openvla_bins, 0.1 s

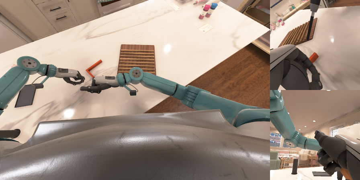R -194 31 402, -66 72 21, -70 -50 -51, 0, tips 55 100 78, 23 40 58, 5 35 58. L -344 -41 569, 11 50 86, -90 42 -13, 0, tips 18 -42 106, 19 -51 107, 7 -45 63. Base. Head -4 68. Camera 549, 0 -38 -93

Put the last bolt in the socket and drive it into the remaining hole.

123 122 125 118 131 136 0 128 128 128 128 128 128 128 128 128 120 134 127 131 128 131 1 128 128 128 128 128 128 128 128 128 128 128 128 128 128
